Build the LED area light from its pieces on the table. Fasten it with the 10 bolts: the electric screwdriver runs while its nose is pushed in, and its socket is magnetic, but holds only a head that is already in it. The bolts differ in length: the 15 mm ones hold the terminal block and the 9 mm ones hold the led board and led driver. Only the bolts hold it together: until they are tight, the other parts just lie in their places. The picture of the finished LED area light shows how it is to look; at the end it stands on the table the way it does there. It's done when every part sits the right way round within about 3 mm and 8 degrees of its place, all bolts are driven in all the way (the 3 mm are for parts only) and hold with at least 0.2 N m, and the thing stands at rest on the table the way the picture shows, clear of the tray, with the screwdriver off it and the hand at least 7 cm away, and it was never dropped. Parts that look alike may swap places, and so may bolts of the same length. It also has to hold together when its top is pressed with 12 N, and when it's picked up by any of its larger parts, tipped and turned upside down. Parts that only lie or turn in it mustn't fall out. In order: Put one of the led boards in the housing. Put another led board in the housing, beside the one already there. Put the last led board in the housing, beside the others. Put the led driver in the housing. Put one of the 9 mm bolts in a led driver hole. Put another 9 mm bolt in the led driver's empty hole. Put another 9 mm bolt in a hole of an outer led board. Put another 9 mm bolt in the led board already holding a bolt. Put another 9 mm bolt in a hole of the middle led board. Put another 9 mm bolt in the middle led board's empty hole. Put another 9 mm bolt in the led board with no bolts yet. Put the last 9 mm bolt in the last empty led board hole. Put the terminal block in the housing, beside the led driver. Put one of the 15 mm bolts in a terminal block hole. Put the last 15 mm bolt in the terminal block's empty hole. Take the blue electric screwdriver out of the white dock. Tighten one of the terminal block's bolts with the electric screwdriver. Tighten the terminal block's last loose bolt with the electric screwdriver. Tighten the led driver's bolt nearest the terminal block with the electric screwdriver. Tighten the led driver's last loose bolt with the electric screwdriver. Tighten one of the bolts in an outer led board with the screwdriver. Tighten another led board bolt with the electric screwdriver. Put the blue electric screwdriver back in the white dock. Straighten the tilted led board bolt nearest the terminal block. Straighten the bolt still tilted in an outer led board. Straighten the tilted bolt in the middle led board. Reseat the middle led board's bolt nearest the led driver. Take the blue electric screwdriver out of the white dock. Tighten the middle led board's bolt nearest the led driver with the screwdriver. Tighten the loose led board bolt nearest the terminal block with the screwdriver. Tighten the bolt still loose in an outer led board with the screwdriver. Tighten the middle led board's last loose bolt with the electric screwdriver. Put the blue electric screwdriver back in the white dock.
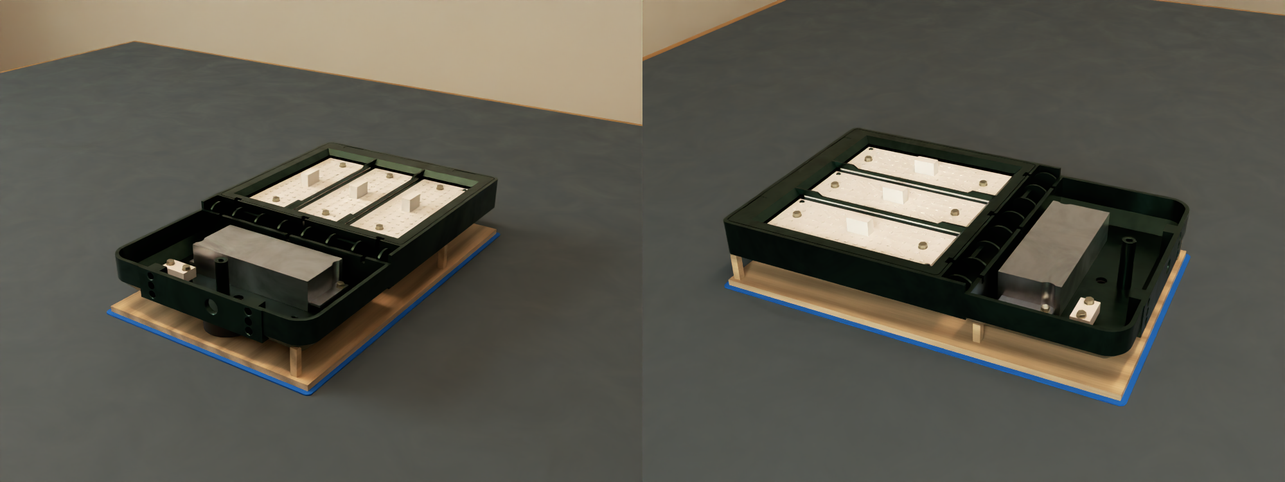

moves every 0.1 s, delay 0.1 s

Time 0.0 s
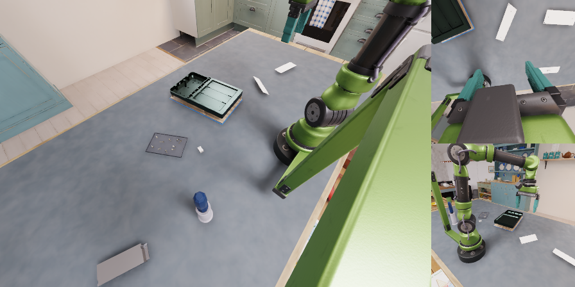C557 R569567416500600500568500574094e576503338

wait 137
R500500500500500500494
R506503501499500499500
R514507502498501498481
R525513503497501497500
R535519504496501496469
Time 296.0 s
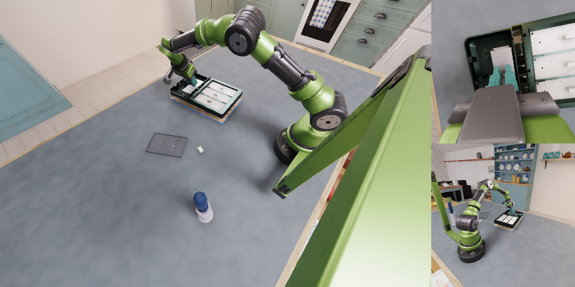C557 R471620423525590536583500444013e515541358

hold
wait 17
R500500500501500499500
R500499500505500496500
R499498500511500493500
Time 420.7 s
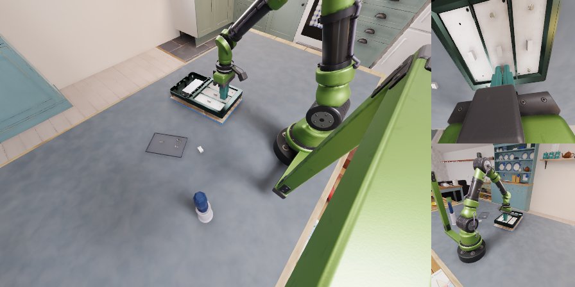C557 R508620396502600499556500583006e550511357

hold
R501501501
hold
R501501501
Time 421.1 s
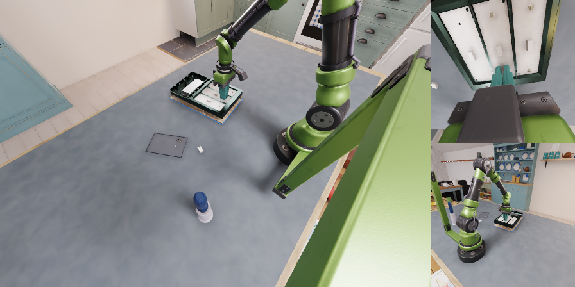C557 R508620396501600499556500583006e550511357

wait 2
R500501500
hold
R500500499
hold
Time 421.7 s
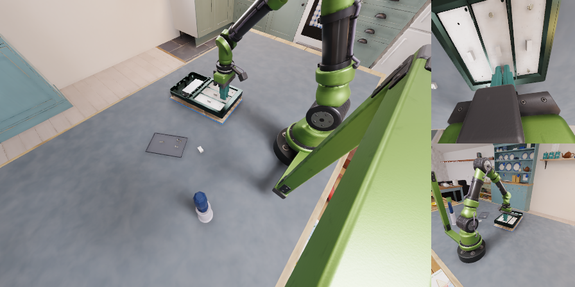C557 R508620396502600499556500583006e550511357

R501500499
hold
R502500499500500500500
R501500500
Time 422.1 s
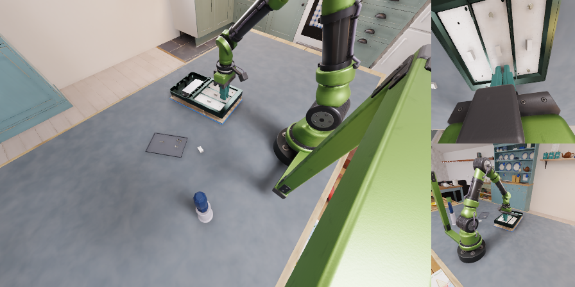C557 R508620396501600499556500583006e550511357

R500501500
hold
R500501500
R500501500
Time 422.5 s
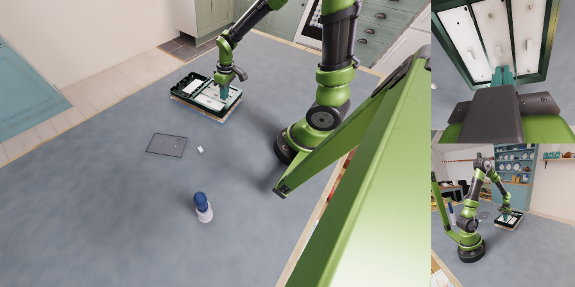C557 R508620396501600499556500583006e550511357

R500502500
R499502500
R499502499
hold
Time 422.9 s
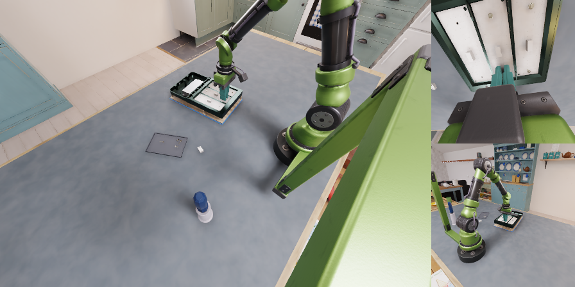C557 R508621396501600499556500583006e550511357

hold
hold
hold
hold
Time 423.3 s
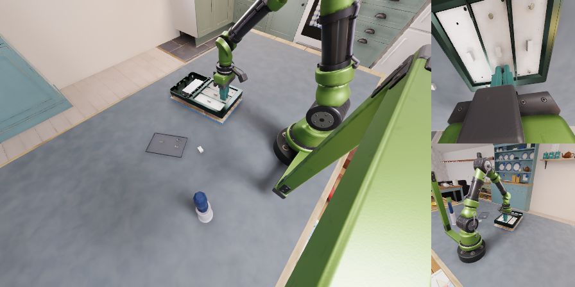C557 R508621396502600499556500583006e550511357

hold
hold
R499500499
R498500498
R500500499
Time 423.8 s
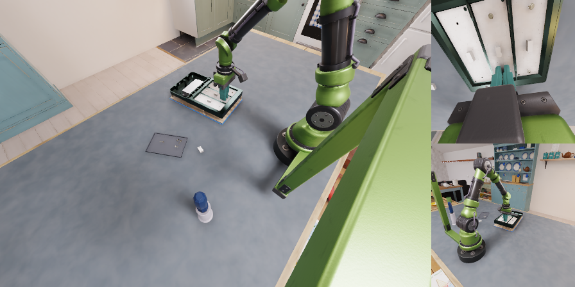C557 R508621396502600499556500583006e550511357

R501500499
R500500500
R499500501
R499501500
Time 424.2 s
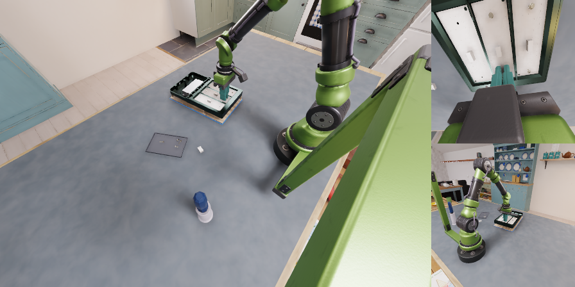C557 R508621396501600499556500583006e550511357

R500501499
hold
R500501500
hold
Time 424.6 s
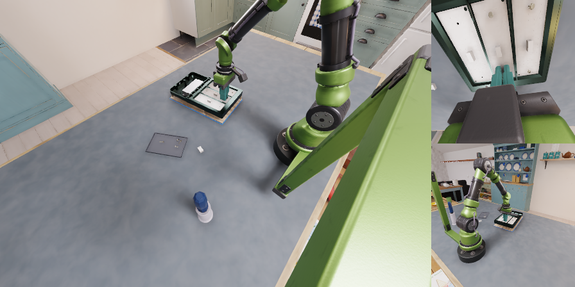C557 R508621396502600499556500583006e550511357

R499502500
hold
R500501500
R500500500
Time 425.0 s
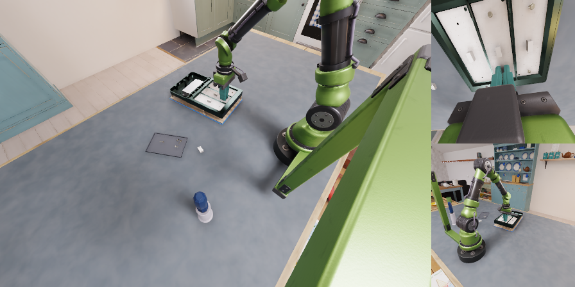C557 R508621396502600499556500583006e550512357

R500499499500500501515
R500499499500500500504
hold
hold
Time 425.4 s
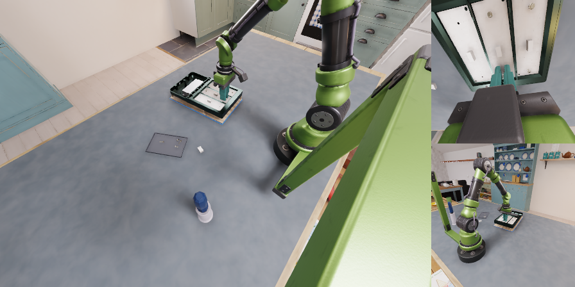C557 R508621395502600499556500583021e550511357

R500500501
hold
hold
hold
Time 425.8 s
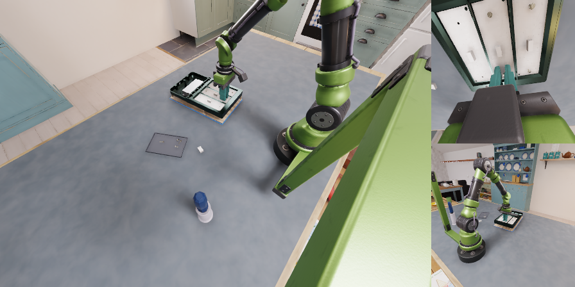C557 R508621396502600499556500583010e550511357

hold
hold
hold
hold
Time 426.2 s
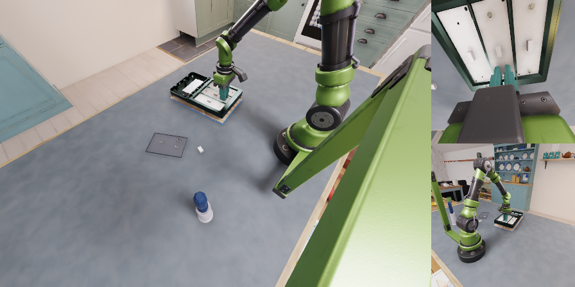C557 R508621396502600499556500583010e550511357

hold
hold
hold
hold
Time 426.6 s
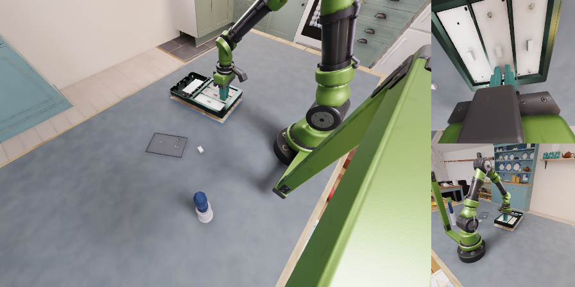C557 R508621396502600499556500583010e550511357

hold
hold
hold
hold
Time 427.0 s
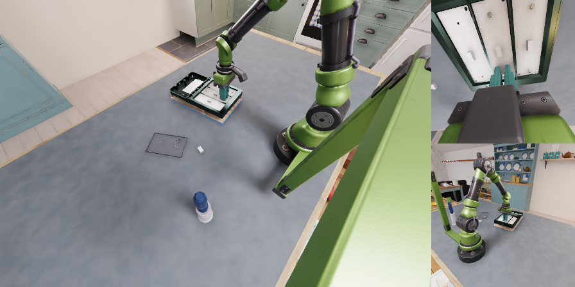C557 R508621396502600499556500583010e550511357

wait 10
R500496500
R500491499
R499485499500501500500
R498482498500503500500
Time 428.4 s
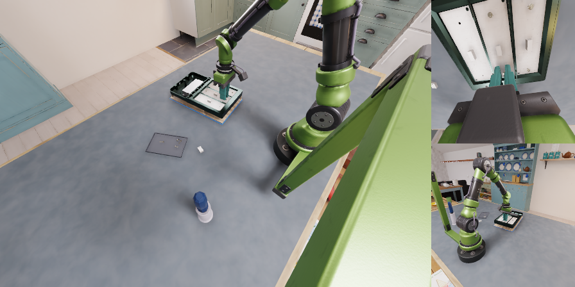C557 R508618395502600499556500583010e551510356

R493486493500511499500
R487494486501521497505
R482499481501528496500
R480501479501531496503
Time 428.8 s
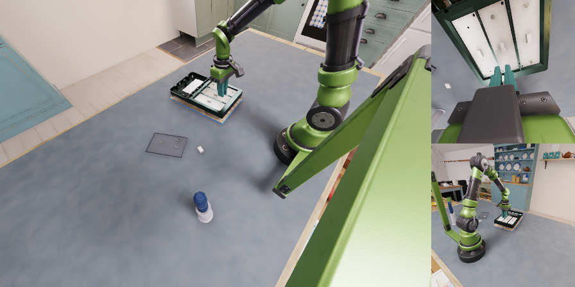C557 R505614392503600499569498572010e551510353

R480502477502532496500
R481502477503532496500
R481502478503532497500
R481502477503533497500
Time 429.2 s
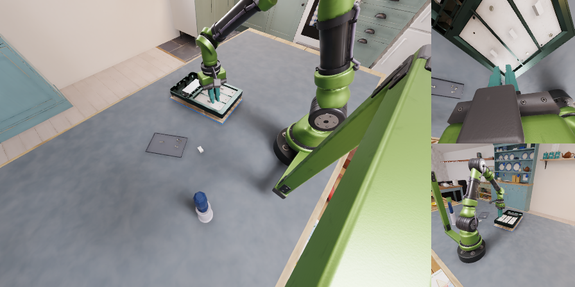C557 R496614383509600499594492534013e544512350

R481502476504532496500
R483502476505532496500
R483503474505532497505
R482503473505532497500
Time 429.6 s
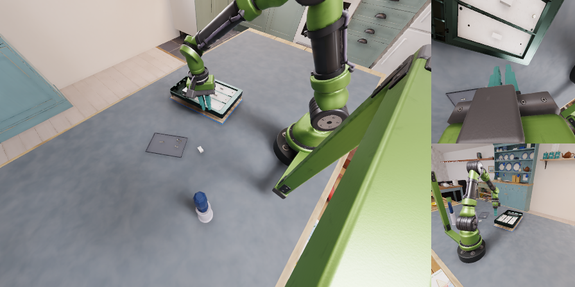C557 R488615373515599500598485486013e537514345

R481504473505532496500
R480504473506532496503
R480505473506532496500
R479506473506531497500
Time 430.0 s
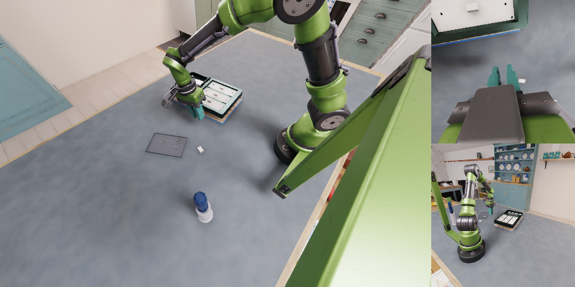C557 R480617362520598499579483442018e530519339

R479507474507531497500
R479506474508531496500
R478506474508531496500
R478506474508531497500
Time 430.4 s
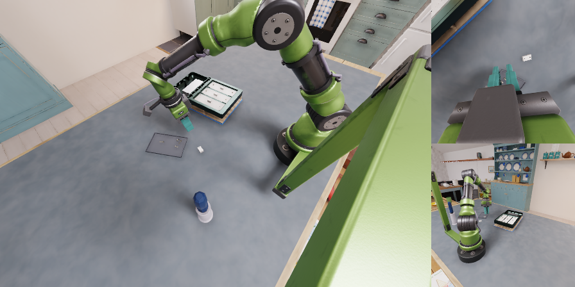C557 R471619350526597499543487411016e521526331

R480509476508529497500
R482513478508525497500
R488516485505517498500
R494517493502508499500
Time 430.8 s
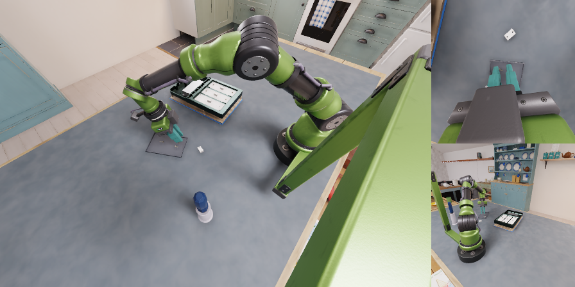C557 R462623340530595499502498400016e513536325

R498512499
hold
hold
hold
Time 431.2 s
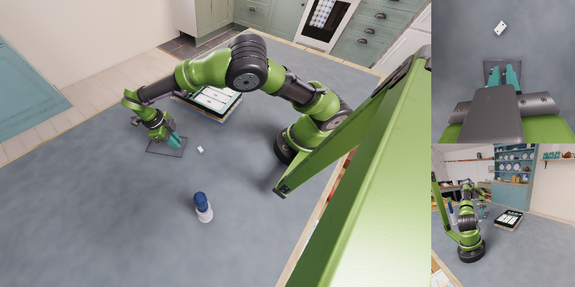C557 R460628338531595498495500400016e511540324

hold
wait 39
R500493500500501498500
R501487500500501495500
R501490500500501492500
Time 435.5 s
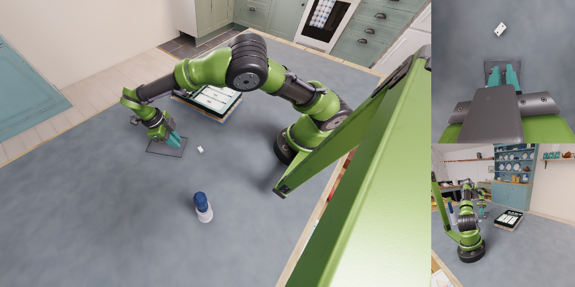C557 R460626338533594498494500400016e511540324

R502499500500501490500
R501507501500500492500
R500511501
R500508500
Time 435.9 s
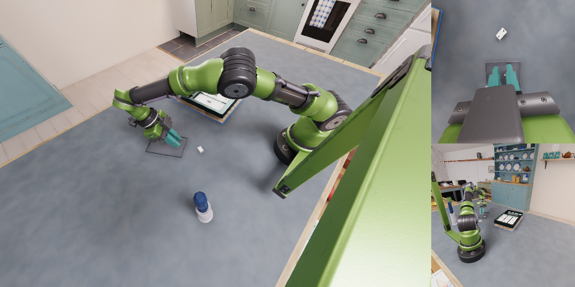C557 R461627338544590497494500400016e507547326

hold
hold
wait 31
R499501500
R497505500
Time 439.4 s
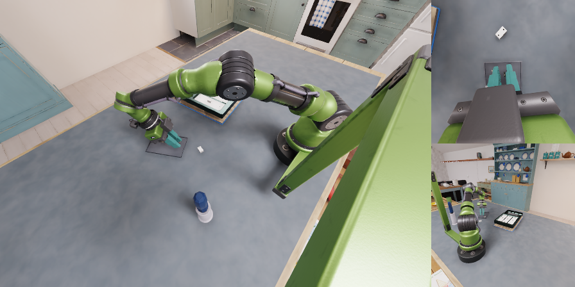C557 R461627338544590497494500400016e507548326

R496509500
R497510500
R499509501
R500505500
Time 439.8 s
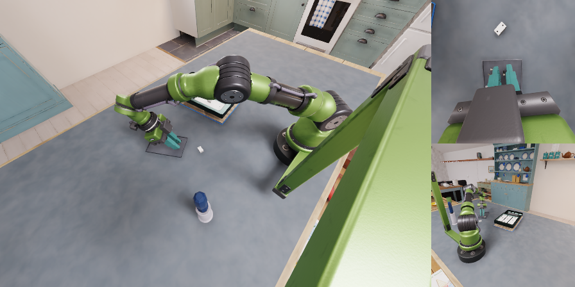C557 R460630338544590497494500400016e505550326

R500502500
hold
R500500500500500500494
hold
R500500500500500500494
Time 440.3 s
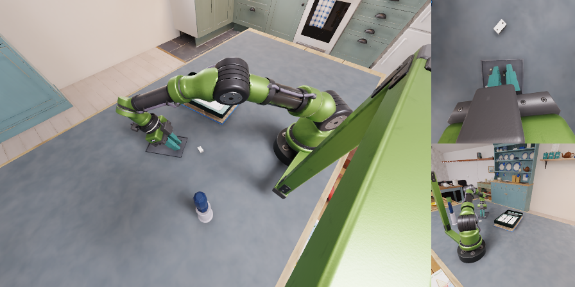C557 R460632339544590497494500400016e505551326

hold
R500500500500500500494
R500500500500500500497
R500500500500500500497
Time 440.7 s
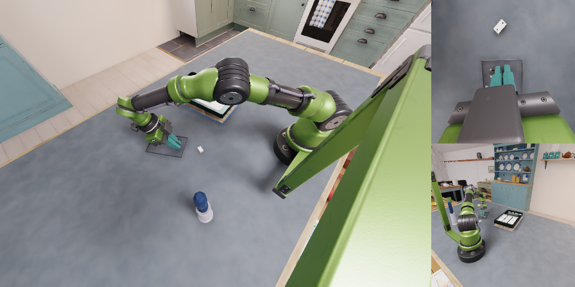C557 R460632339544590497494500400007e505551326

hold
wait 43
R500497500
R501487500
R501477504500499500500
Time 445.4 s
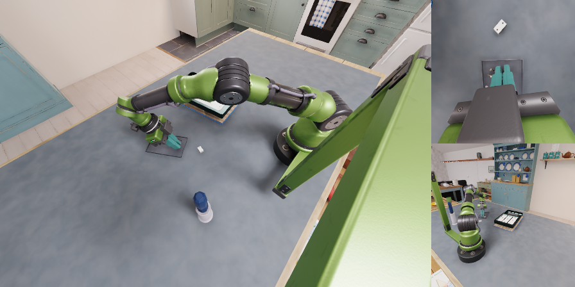C557 R460631339544590497494500400006e506550326

R502472513500496501500
R504472526499492501500
R506480539499487502500
R508489549500483502500
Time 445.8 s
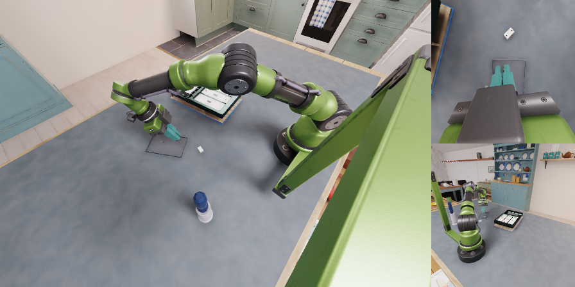C557 R461621344543590499500499400006e508544328

R508492554500481502500
R508492555500481501500
R508493554500482501500
R507495552500482501500
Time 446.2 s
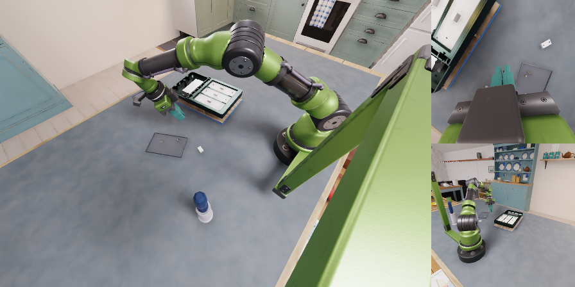C557 R464616366539592510526499404006e511539335

R506494552501481500500
R506493551501481500500
R506494551501481500500
R507495551501481500500
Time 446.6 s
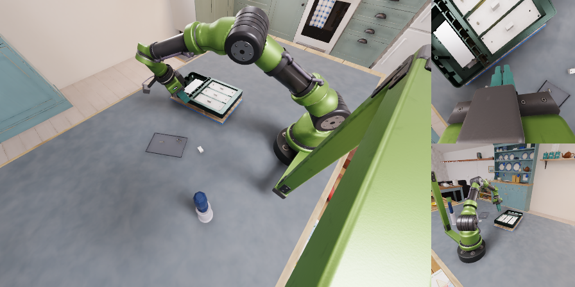C557 R468614389534592520552500414006e513536343

R507496552502482499500
R506497551502482499500
R505499548502483498500
R504502540502486498500
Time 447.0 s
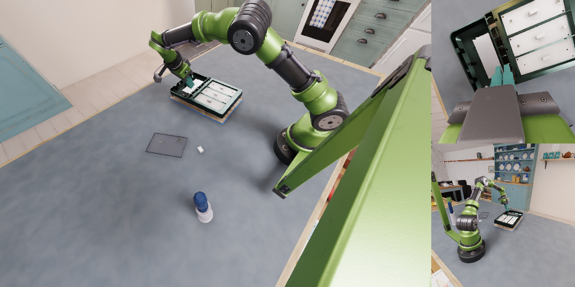C557 R471612413527591531575500434006e516536353

R503514526501491499500
R501521513501495500500
R500518504
R499511501
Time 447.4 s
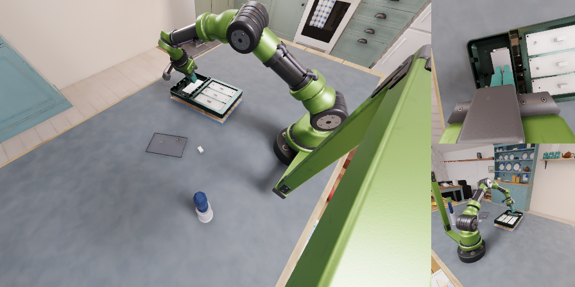C557 R472617423525590536583500444006e515539357

R499507500
R499505500500500500507
hold
R500501500
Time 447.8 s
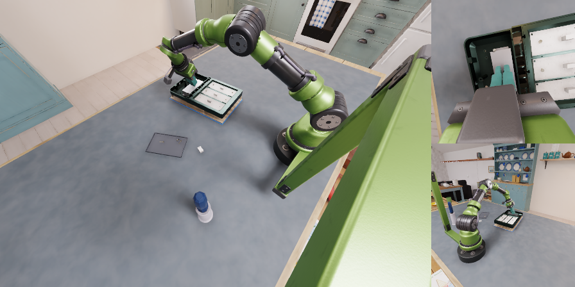C557 R472621423525590536583500444006e514541357

hold
R500501500
hold
hold
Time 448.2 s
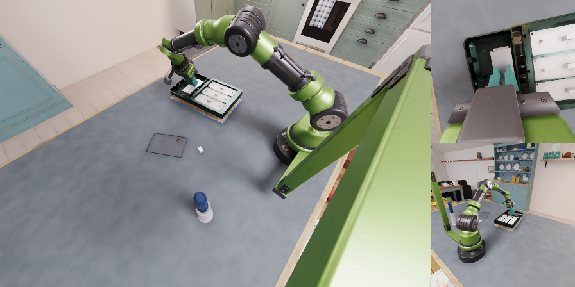C557 R472621423525590536583500444013e514541357

hold
hold
hold
hold
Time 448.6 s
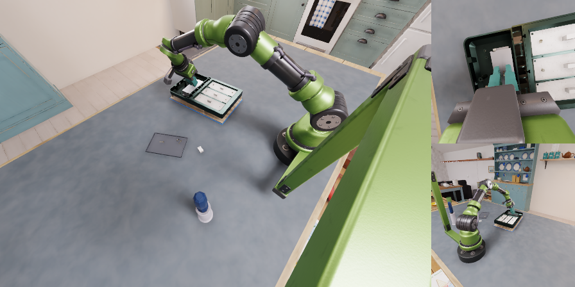C557 R472621423525590536583500444013e514541357

hold
hold
hold
hold
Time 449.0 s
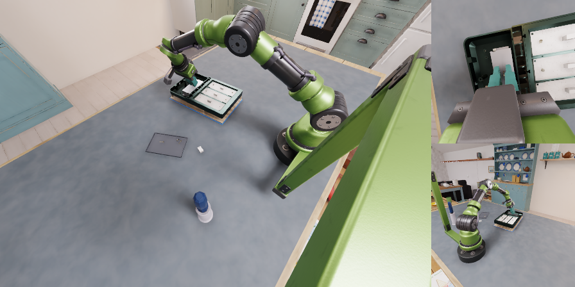C557 R472621423525590536583500444013e514541357

hold
hold
hold
hold
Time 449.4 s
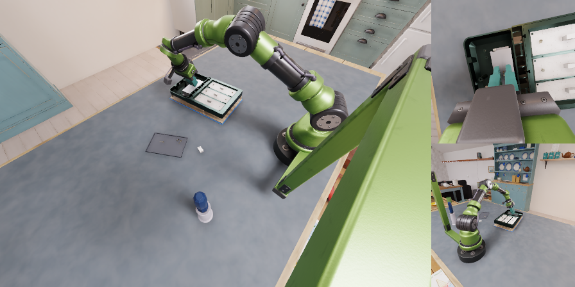C557 R472621423525590536583500444013e514541357

hold
hold
hold
hold
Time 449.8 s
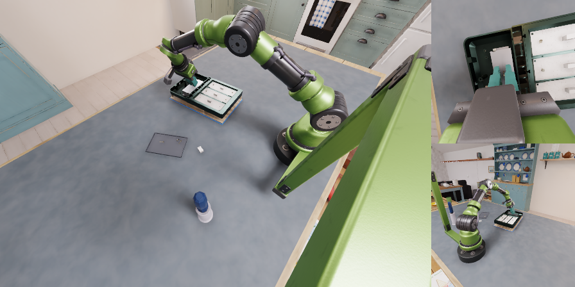C557 R472621423525590536583500444013e514541357

hold
hold
hold
hold
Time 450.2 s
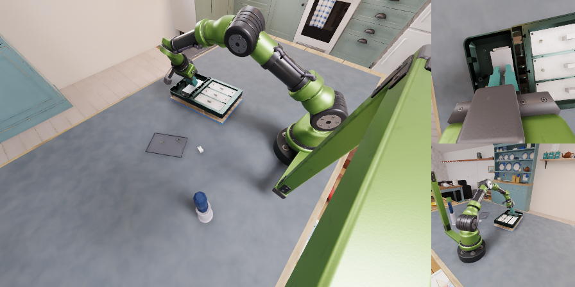C557 R472621423525590536583500444013e514541357

R500500500505500497500
R500499499510500493500
R500498499517500489500
R499496500522500486500
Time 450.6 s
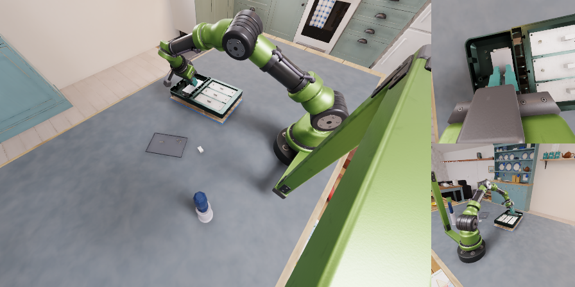C557 R472620423529586542583500444013e512542355

R499496499525500483500
R498496498526500483500
R498497498524500485500
R499498499520500488500
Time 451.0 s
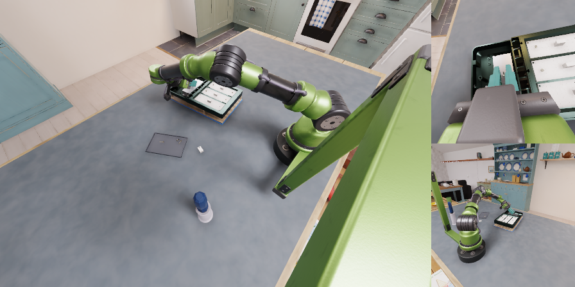C557 R471619423548553570583500444013e502560341

R500500500513500492500
R500501500507500495500
R500501500504500497500
R499501499503500498500
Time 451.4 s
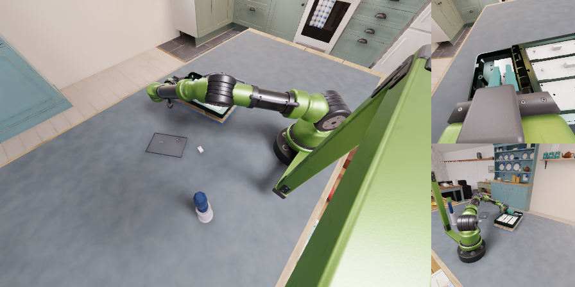C557 R472619423553535577583500444013e500567339

R500501499503500498500
R501501500503500498487
hold
R500501500
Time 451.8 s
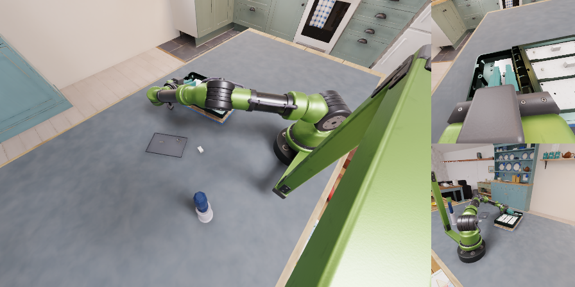C557 R471619422554530579583500444013e500570338

R500501500500500500500
hold
R500501500
hold
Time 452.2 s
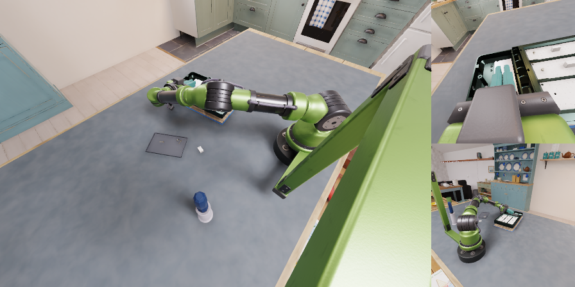C557 R471619423554529579583500444006e500571338

hold
hold
hold
hold
